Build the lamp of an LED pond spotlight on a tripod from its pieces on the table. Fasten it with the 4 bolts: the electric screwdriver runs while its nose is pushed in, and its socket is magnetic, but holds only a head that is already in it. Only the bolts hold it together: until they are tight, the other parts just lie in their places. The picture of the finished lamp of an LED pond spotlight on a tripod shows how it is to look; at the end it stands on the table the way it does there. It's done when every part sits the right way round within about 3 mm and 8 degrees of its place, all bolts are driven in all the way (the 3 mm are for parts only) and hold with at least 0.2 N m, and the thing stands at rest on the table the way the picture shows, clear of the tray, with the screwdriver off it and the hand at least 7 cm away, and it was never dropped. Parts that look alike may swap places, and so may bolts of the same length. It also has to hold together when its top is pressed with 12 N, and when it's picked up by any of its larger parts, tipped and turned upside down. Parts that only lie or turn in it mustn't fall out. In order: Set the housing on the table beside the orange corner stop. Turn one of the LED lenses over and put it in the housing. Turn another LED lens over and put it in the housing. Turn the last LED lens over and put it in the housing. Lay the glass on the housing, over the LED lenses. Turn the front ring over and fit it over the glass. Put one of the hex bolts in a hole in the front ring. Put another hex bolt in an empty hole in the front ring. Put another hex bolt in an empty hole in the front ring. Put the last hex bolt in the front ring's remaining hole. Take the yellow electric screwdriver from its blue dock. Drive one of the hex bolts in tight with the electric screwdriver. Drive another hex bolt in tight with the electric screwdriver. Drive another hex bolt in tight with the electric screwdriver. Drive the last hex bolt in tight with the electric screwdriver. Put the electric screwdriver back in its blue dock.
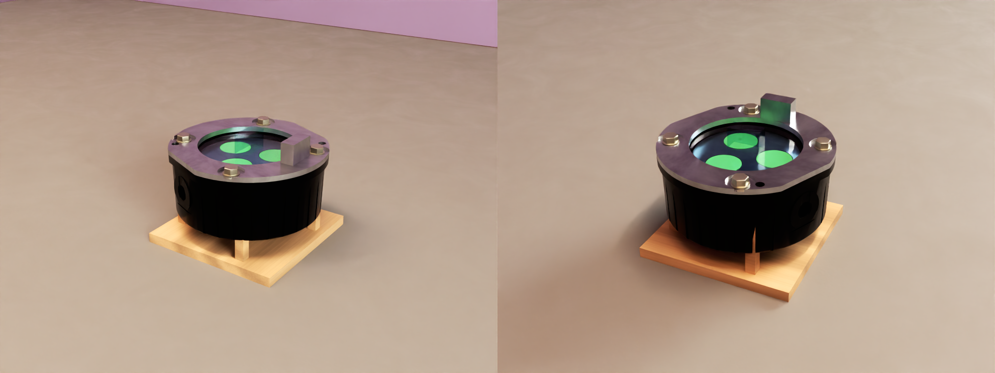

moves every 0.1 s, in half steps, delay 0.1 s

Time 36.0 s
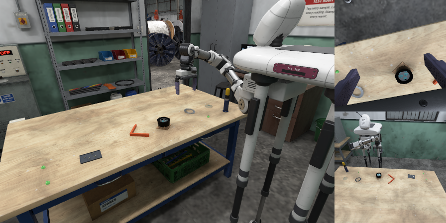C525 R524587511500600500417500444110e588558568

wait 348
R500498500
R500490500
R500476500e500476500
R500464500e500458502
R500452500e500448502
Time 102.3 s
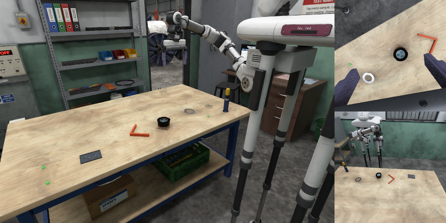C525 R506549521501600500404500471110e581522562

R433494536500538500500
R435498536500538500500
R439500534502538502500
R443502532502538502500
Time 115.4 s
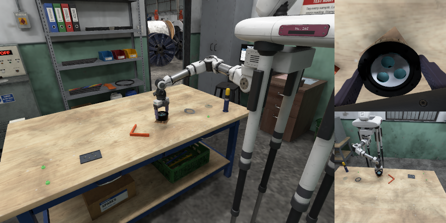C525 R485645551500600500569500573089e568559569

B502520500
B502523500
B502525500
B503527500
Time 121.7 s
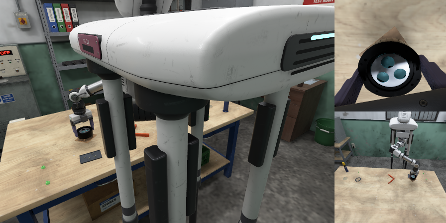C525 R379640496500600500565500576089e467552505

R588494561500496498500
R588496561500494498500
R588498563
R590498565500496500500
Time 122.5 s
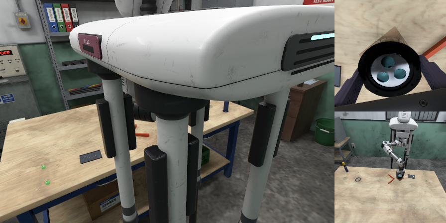C525 R417639523500600500559500581089e502550502

R588504561500496498500
R588506561500496498500
R588506561500496500500
R588506561500496500500
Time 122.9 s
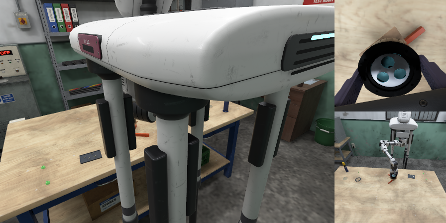C525 R434640535501600500556500583089e511551498

R584510559500496500500
R578512556500496500500
R565516546502496500500
R547520531
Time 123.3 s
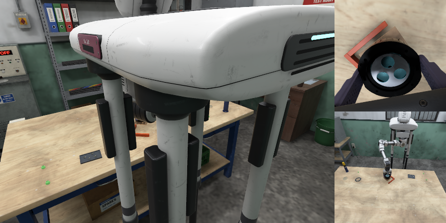C525 R452643547500600500554500584089e519554495

R525520517500498500500
R508514506
R500506502
hold
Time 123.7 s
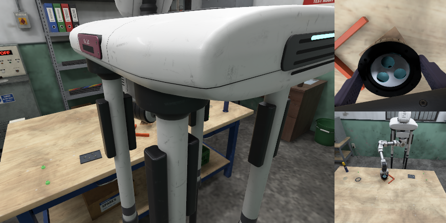C525 R459647552500600500552500585089e521557494

hold
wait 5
R500500498
R496502494
R492506488
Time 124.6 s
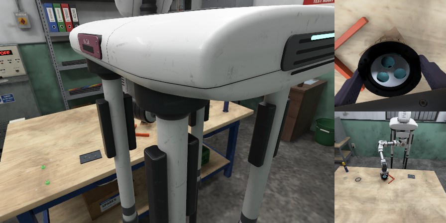C525 R459647552500600500552500585089e521557494

R487510480
R483516469
R477520463
R475522461
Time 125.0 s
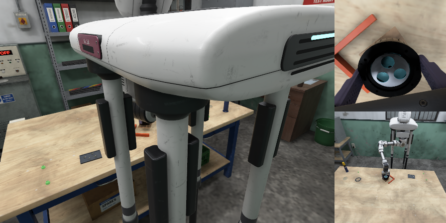C525 R456651546500600500552500585089e521557494

R475520461
R475518461
R479514471
R485510482
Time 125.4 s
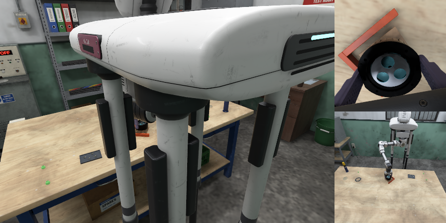C525 R450656538500600500552500585089e520559495

R490506490
R492504494
R496502498
hold
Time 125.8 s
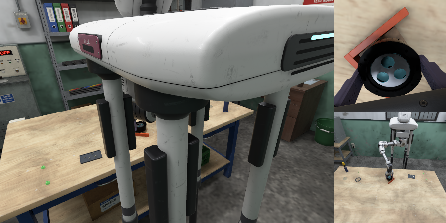C525 R448657536500600500552500585089e519559496

R500500500
hold
hold
hold
hold
R500502500500500500515
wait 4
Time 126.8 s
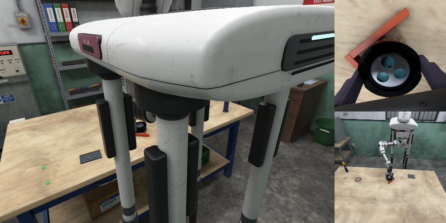C525 R448657536500600500552500585098e519559496

hold
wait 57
R500494500
R500488500500500500503
R494474496502498502503
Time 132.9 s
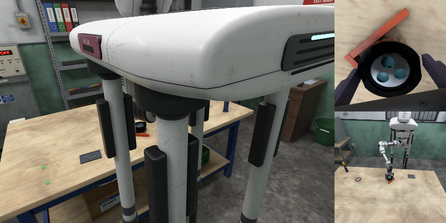C525 R448657536500600500552500585104e519559496

R484460488502494504491
R463454471504484508500
R439458452508476514480e506488494
R424466442507472518500
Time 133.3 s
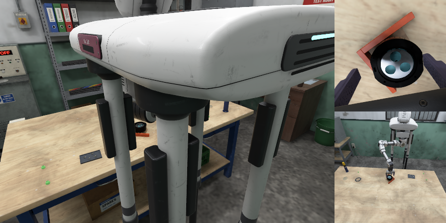C525 R444649533497600502547500588105e520555495

R418474439507470520488
R416480437505468520500
R416484437505468520491
R416488437503468520500
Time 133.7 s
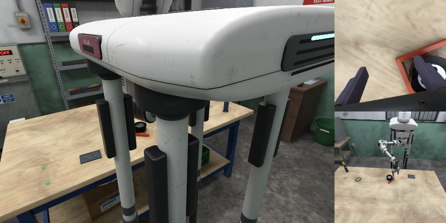C525 R427643520482598505526500596078e519555495

R416490437501468522492
R418494439501470522500
R420494439499470522492
R418496439497470522500
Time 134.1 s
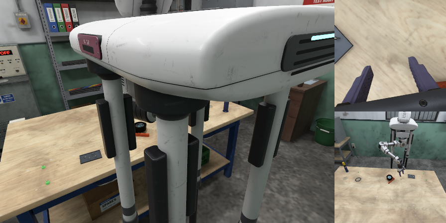C525 R406641505464593501500500600055e513561499

R418496439497468522491
R418498437497468522500
R418500437495470522494
R418502437493470522500
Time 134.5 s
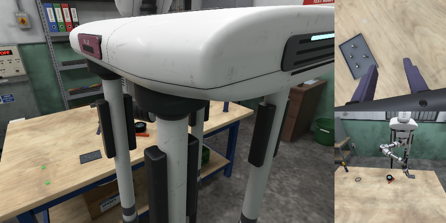C525 R390640494453587490479500598044e506568502

R418502439493468520500
R418504439491468520500
R418506439489470520500
R418508439489470520500
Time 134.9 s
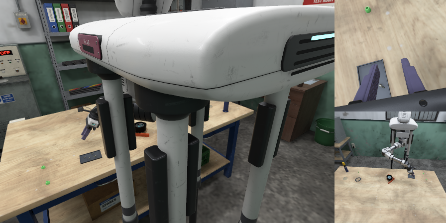C525 R370641479444577471455500589038e490582505

R420510437489470518500
R420512437487470518500
R418514437485470518500
R418518437486468516500
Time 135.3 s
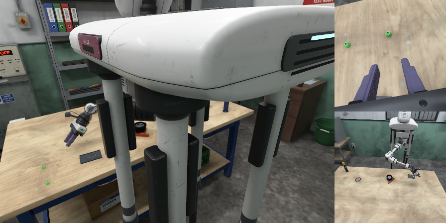C525 R352643466443566452435500576038e473597502

R418524439486470516500
R424530444486472514500
R436536450488476512500
R455538465492484508500
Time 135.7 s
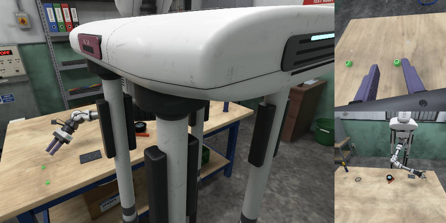C525 R335649453450554433420500560038e452609494

R473536479494490504500
R488526492
R496514498500500502500
R500506502
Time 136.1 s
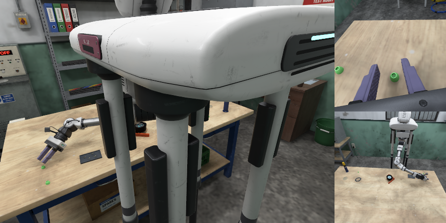C525 R330655449453550427416500554038e447613490

R500502500
hold
R500500500
hold
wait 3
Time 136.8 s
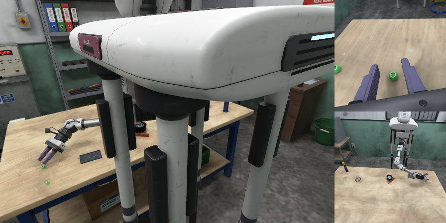C525 R330656449453550428416500555038e447613489

hold
R500500500500500500497
R500506498500500500507
R498514498
R498522496
R498528496
R498526498
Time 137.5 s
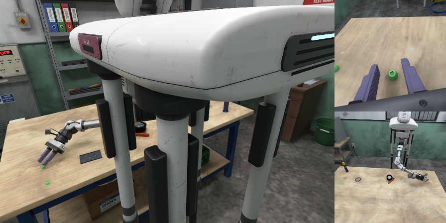C525 R330659448453550428416500555038e447615488

R500520498
R500512500500500500497
R500506500
R500502500
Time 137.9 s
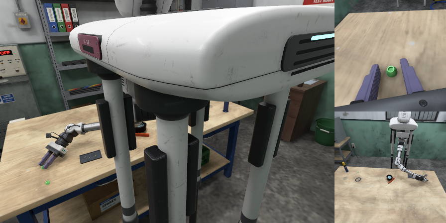C525 R329663448453550428416500555035e446617487

hold
R500500502500500500497
hold
R500500500500500500497
